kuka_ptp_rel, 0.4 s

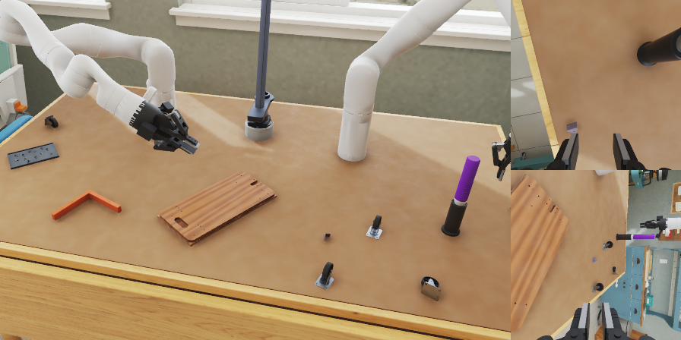R joints -46 68 -84 110 17 32 155, 472 -84 231, 1 86 -50, 0 50 86, 13. L joints -85 38 -40 93 28 59 47, 298 739 150, 0 0 -100, -19 -98 0, 36. Camera 1430 303 868, -80 -18 -57, -22 98 0

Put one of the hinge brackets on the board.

L: PTP_REL {A1 0.23, A2 6.20, A3 7.03, A4 -1.55, A5 0.66, A6 -6.18, A7 -7.78}
